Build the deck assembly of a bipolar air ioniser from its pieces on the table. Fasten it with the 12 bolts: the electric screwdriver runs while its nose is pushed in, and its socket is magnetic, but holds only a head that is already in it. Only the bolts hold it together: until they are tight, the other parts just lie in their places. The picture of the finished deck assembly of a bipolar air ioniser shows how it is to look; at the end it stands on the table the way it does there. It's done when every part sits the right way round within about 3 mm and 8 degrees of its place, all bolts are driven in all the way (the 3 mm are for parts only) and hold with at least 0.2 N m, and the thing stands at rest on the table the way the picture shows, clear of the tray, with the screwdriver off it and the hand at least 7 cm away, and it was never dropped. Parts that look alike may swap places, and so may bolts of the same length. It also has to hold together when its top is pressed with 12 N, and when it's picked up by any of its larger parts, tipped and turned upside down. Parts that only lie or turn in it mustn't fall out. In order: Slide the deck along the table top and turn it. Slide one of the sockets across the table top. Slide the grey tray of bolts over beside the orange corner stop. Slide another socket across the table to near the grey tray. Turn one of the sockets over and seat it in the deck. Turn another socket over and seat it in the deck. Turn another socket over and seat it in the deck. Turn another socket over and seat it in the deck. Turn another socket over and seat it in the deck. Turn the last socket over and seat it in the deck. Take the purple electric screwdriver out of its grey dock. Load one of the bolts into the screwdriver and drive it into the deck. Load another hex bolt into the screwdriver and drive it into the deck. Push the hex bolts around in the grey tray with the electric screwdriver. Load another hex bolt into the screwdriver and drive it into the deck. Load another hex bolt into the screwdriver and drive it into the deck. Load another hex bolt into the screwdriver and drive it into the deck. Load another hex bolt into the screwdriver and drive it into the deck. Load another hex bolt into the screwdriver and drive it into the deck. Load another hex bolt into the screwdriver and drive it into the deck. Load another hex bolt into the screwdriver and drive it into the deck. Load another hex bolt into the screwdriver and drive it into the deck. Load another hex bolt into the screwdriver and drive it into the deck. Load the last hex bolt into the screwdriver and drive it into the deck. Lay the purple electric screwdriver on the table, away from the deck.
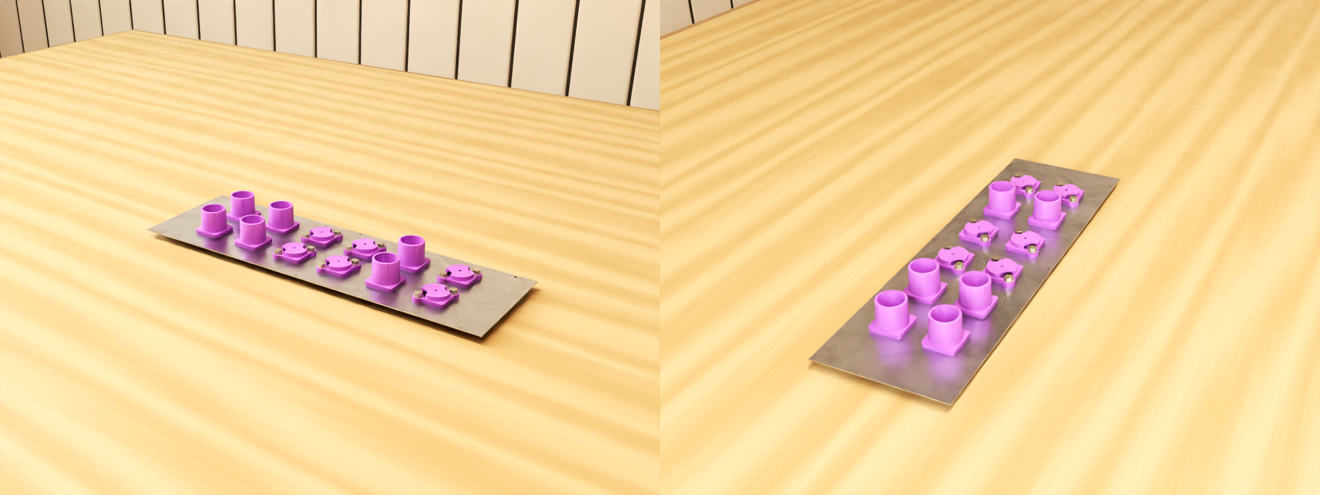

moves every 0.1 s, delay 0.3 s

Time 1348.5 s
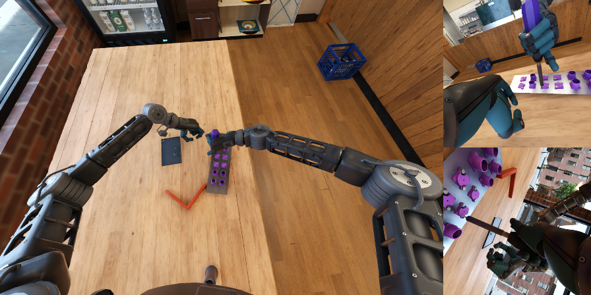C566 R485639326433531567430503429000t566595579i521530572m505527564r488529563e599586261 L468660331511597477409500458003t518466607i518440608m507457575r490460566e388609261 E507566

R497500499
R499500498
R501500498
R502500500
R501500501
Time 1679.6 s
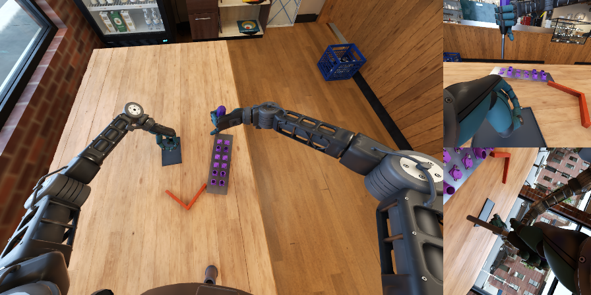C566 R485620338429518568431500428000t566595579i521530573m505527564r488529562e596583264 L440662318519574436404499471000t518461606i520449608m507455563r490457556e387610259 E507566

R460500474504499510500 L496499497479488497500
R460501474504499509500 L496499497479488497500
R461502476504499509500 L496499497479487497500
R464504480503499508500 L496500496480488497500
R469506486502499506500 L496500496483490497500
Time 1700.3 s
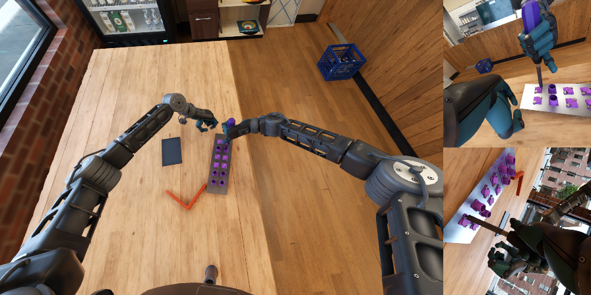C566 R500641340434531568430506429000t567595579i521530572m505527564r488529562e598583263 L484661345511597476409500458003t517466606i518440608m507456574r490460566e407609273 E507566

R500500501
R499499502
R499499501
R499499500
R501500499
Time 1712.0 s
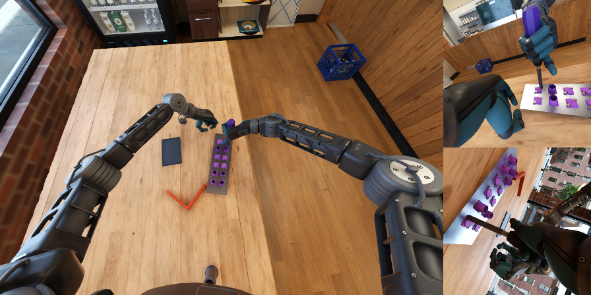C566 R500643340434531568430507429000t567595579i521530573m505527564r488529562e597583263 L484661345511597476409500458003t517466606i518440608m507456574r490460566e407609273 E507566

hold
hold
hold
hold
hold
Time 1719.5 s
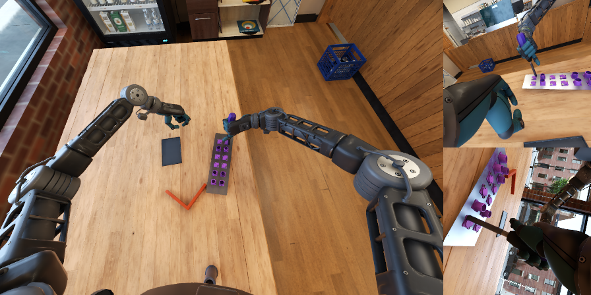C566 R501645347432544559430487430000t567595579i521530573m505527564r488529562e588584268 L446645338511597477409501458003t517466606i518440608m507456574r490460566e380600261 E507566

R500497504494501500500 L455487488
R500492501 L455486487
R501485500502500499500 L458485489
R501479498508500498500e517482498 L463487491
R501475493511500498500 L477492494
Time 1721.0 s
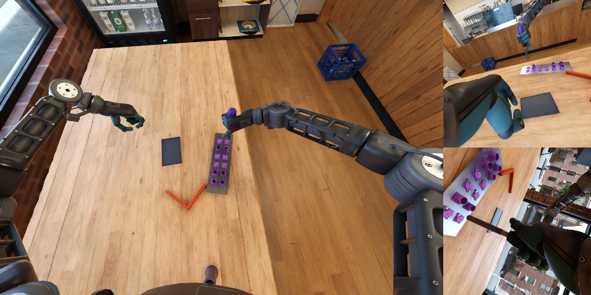C566 R500627340434532568430507429000t567595579i521530573m505527564r488529562e601573263 L411633329511597476409500458003t517466606i518440608m507456574r490460566e364587246 E507566

hold
R500500500
hold
hold
hold
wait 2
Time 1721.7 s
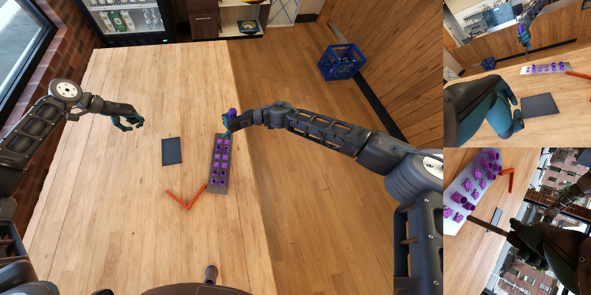C566 R500626340434532568430507429000t567595579i521530573m505527564r488529562e601573263 L411633329511597476409500458003t517466606i518440608m507456574r490460566e365587246 E507566

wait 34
B500500501
B500500507
B500500517
B500500529
B500500539
B500500548
B500500557
B500500564
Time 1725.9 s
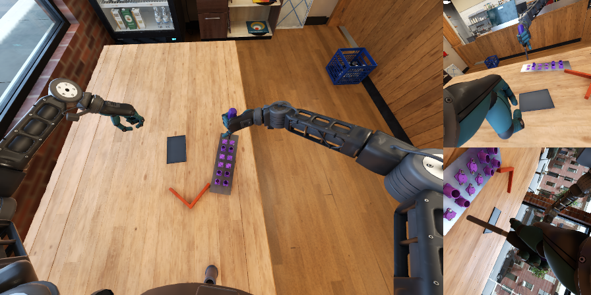C566 R496628343432532566432507427000t567595579i521530573m505527564r488529562e599574268 L407634329511597477411500455003t517466606i518440608m507456574r490460566e363589244 E507566

B500500570
B500500574
B500500578
B500500579
B500500579
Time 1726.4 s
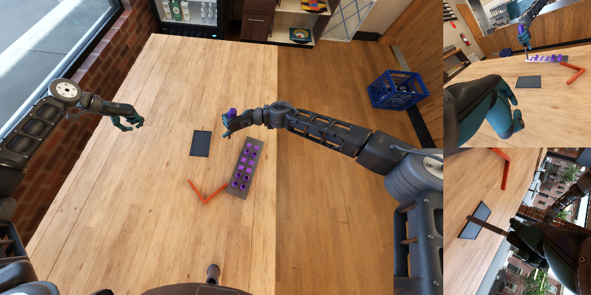C566 R495629348430532564435507425000t567595579i521530573m505527564r488529562e601576277 L407636331512597477412500452003t517466606i518440608m507456574r490460566e366590245 E507566

B500500577
B500500573
B500500568
B500500562
B500500555
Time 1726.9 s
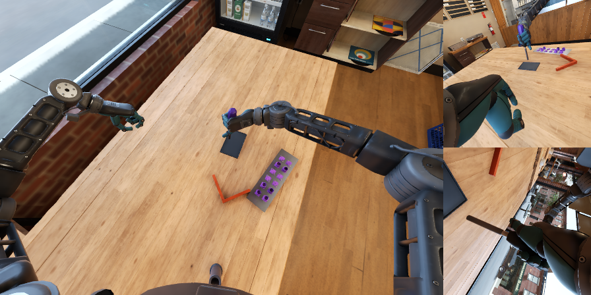C566 R495630346430532564435507425000t567595579i521530573m505527564r488529562e601576275 L407636330512597477412500452003t517466606i518440608m507456574r490460566e365590244 E507566

B500500547
B500500537
B500500527
B500500516
hold
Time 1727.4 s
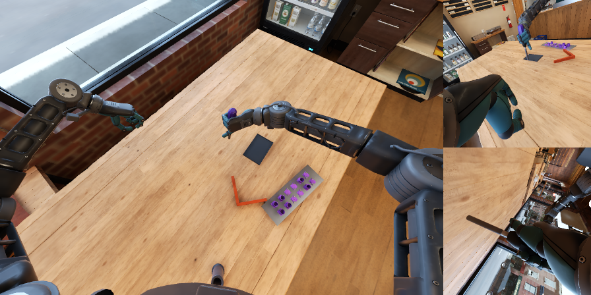C566 R497629342433532567431507428000t567595579i521530573m505527564r488529562e599575266 L407635329511597477410500456003t517466606i518440608m507456574r490460566e363590245 E507566

hold
hold
hold
hold
hold
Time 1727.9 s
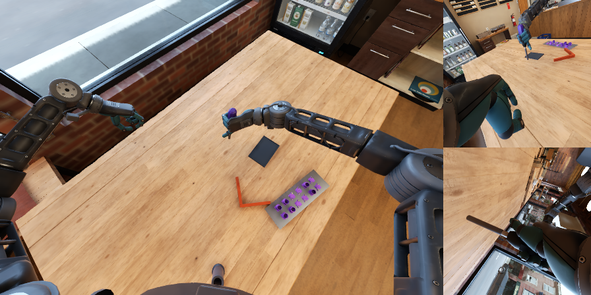C566 R498629341434532568430507429000t567595579i521530573m505527564r488529562e599576264 L409636330511597476409500458003t517466606i518440608m507456574r490460566e362590247 E507566

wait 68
R500501499496504501500
R500503499490509504500
R500504498487512506500
R501503498487512506500
R501504498487512506500
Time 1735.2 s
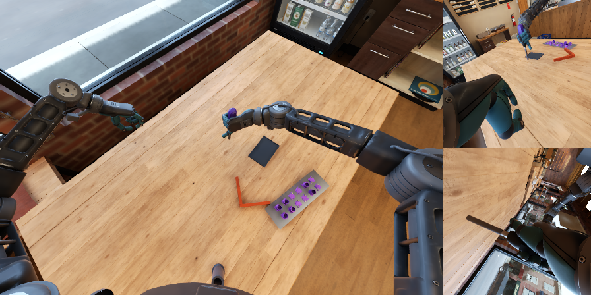C566 R498630341436533569427503432000t567595579i521530573m505527564r488529562e600577263 L408636330511597476409500458003t517466606i518440608m507456574r490460566e362590247 E507566

R500504498487513506500r500503495
R500504498487513506500
R500503498487512506500
R500503499487512506500
R500503499487512506500
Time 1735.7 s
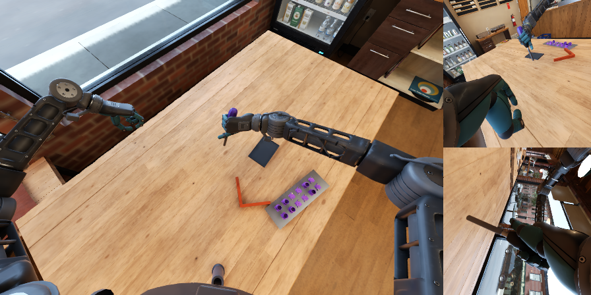C565 R506632343450544574414479454000t567595579i521530573m505527564r488528561e610581261 L416636334510597476409500459003t517466606i518440608m507456574r490460566e369590252 E507566

R499503499487512505500
R499503498487512505500
R500503499488513506500
R501504498487513506500
R501504498487512506500
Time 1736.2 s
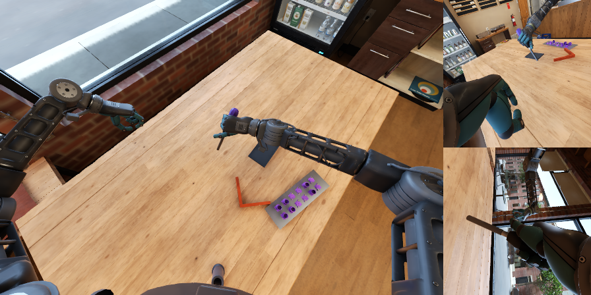C566 R499635340460557572410461481000t567595579i521530573m505527564r488528561e605587257 L408636330511597476409500458003t517466606i518440608m507456574r490460566e362590247 E507566

R501503500487512506500
R500504499487513506500
R499504499488513506500
R500507498488512506500
R501508499487512506500
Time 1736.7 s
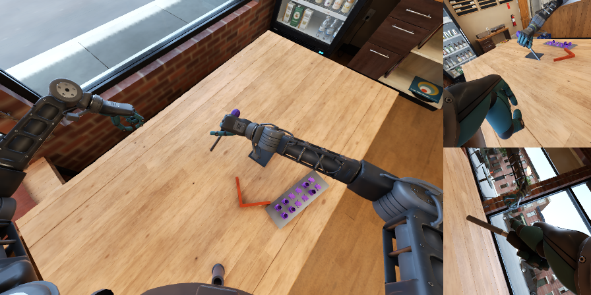C566 R499638339469569565415450513000t567595579i521530573m505527564r488528561e605598252 L408636330511597476409500458003t517466606i518440608m507456574r490460566e362590247 E507566

R502511500487513506500r500503495
R501514501487513506500
R500520500487512506500
R500526500488512505500
R500536501489512505500
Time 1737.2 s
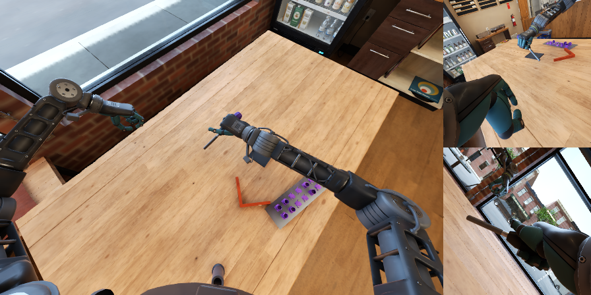C565 R508643341475580554428447546000t567595579i521530572m505527564r488528561e608610249 L416636334510597476409500459003t517466606i518440608m507456574r490460566e369590252 E507566

R499545500489511505500
R499548500490509504500
R499546500492508504500
R500538501495506502500
R500528500
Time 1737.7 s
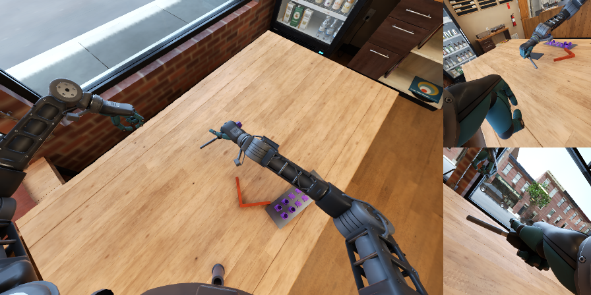C565 R508663340476588540446454570000t567595579i521530572m505527564r488528561e598624243 L416636334510597476409500459003t517466606i518440608m507456574r490460566e369590252 E507566

R500515500
R500505500500500500500
hold
hold
R500499500
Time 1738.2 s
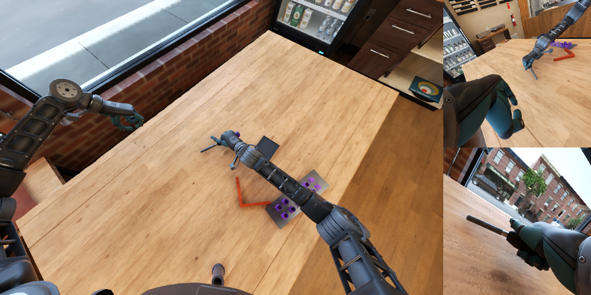C566 R500679338476590536451457576000t567595579i521530572m505527564r488528561e586630239 L408636330511597476409500458003t517466606i518440608m507456574r490460566e362590247 E507566

hold
R501501500
R501503501
R500504501
R500504500
R500504500
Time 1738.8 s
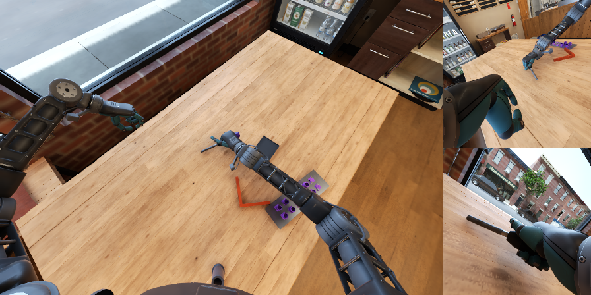C566 R500680338475590536451456576000t567595579i521530572m505527564r488528561e586630239 L408636330511597476409500458003t517466606i518440608m507456574r490460566e362590247 E507566

R500499500
hold
hold
R500499500
hold
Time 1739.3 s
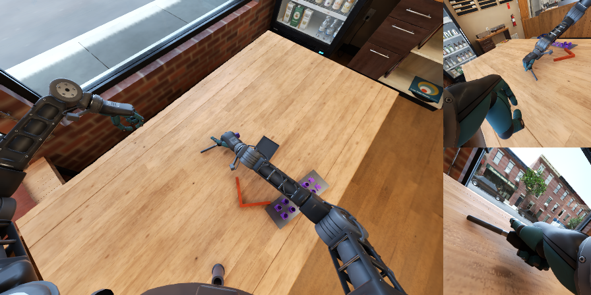C565 R507680341476590536452457576000t567595579i521530572m505527564r488528561e592630240 L416636334510597476409500459003t517466606i518440608m507456574r490460566e369590252 E507566

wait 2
R500500500500500500500i500500494m500502495
Ri500504497m500504501r500505499
Ri501513501m500512508r500513507
Ri501519503m500520513r500518512
Ri501517500m500521511r500515507
Ri501512497m500518505r500510502
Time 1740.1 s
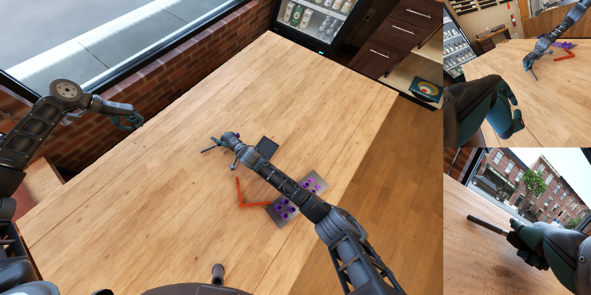C565 R507681340476590536452456576000t566595578i521534575m505530568r488532566e592630240 L416636334510597476409500459003t517466606i518440608m507456574r490460566e369590252 E507566

Rt498499504i501514501m500520508r499513505
Ri501514499m500518506r499512505
Ri501515500m500519508r499512508
Rt497498505i501511498m500515506r499511506
Rt497497506i501512500m500515507r500511507
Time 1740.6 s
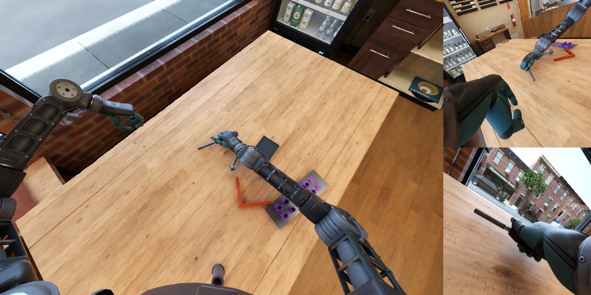C566 R500681338475590536451456576000t566598576i522555589m505556588r488553583e585631238 L408636330511597476409500458003t517466606i518440608m507456574r490460566e362590247 E507566

Rt496497507i501510499m500510506r500508505
R500500500t495498507i501510500m500506509r501508509
Rt493498508i501508500m500496505r500507508
R500501501t492499508i501508500m500496505r500507508
Rt491499508i501505500r499505505
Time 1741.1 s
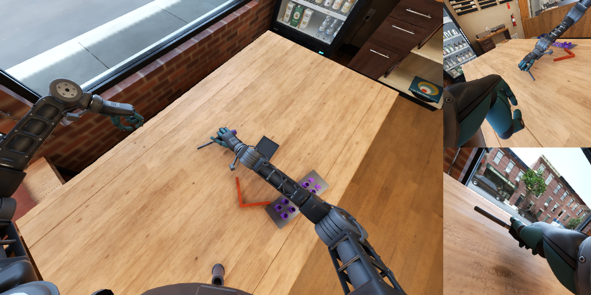C566 R500681338475590536451457576000t568596576i522569596m505577600r488570595e585631238 L408636330511597476409500458003t517466606i518440608m507456574r490460566e362590247 E507566

R500500500t490501506i501505501m500503504r499505505
Ri501503501r499502503
R500500500i502504501m500506504r500503503
Rt493502501i501502501m500505503r500497500
R501501500t501502497i500502503m500508503r500499500
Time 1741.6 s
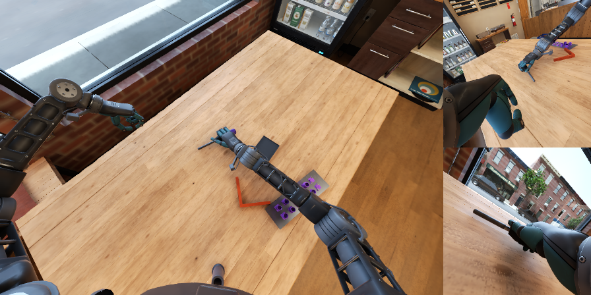C565 R507681341476590536452457576000t565593584i523580601m505575607r487579605e592630240 L416636334510597476409500459003t517466606i518440608m507456574r490460566e369590252 E507566

Rt505501495i499499503
Rt505501495m500503501
Rt503500497
hold
hold
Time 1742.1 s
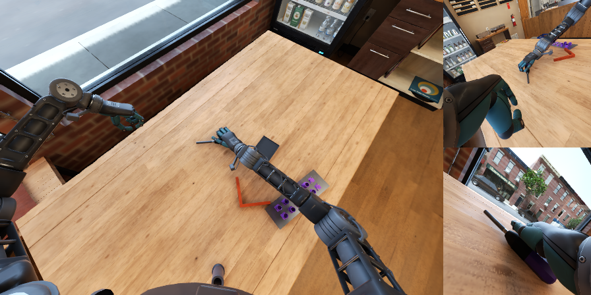C565 R508681341476590536452456576000t563596581i523581605m505584611r487579606e592630240 L416636334510597476409500459003t517466606i518440608m507456574r490460566e369590252 E507566

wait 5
R498498502
R497493504
R497481504
R498469503
R499462502
R500459501
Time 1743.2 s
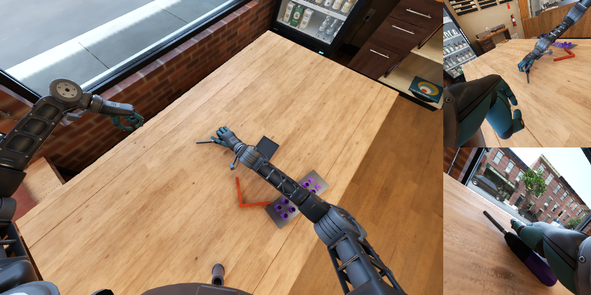C566 R499679339475590536451456576000t564596580i523581605m505584611r487579606e585629240 L408636330511597476409500458003t517466606i518440608m507456574r490460566e362590247 E507566

R499457501
R499457501
R500462500
R501469499e508487507
R501482499
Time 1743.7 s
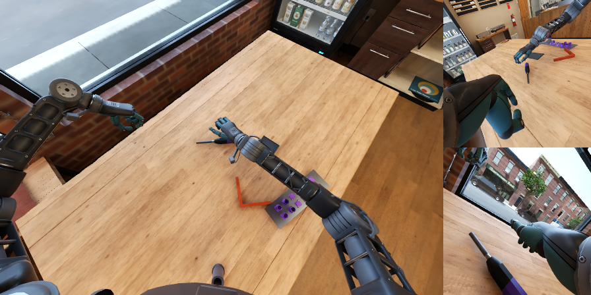C565 R506658342476590536452456576000t564596580i523581605m505584611r487579606e597623246 L416636334510597476409500459003t517466606i518440608m507456574r490460566e369590252 E507566

hold
hold
hold
hold
hold
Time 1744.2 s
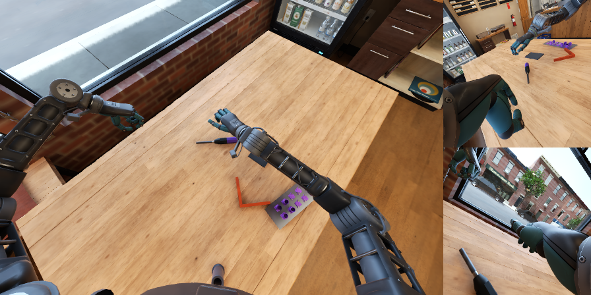C565 R506647342476590536452457576000t564596580i523581605m505584611r487579606e599619248 L416636334510597476409500459003t517466606i518440608m507456574r490460566e369590252 E507566

hold
hold
hold
hold
hold
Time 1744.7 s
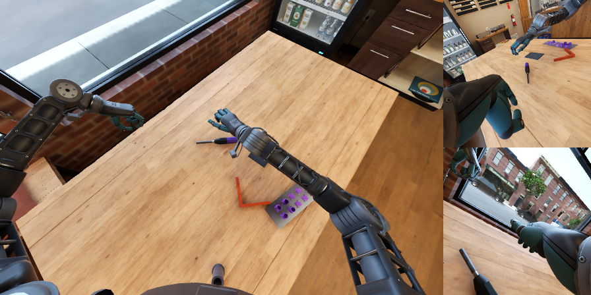C565 R506647342476590536452457576000t564596580i523581605m505584611r487579606e599619248 L416636334510597476409500459003t517466606i518440608m507456574r490460566e369590252 E507566

hold
hold
hold
hold
hold
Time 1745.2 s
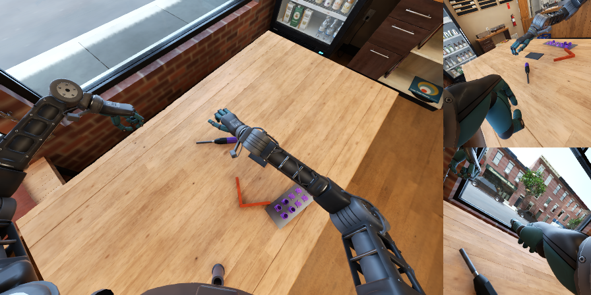C565 R506647342476590536452456576000t564596580i523581605m505584611r487579606e599619248 L416636334510597476409500459003t517466606i518440608m507456574r490460566e369590252 E507566

done
